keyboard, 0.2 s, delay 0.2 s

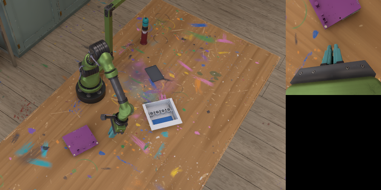R -65 1601 900, -33 94 -9, -26 1 97, 9. Camera 1657, 5 81 59, 100 -6 0

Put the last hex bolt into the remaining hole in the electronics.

> a23 r2 w3 k4 q1 j13 x2
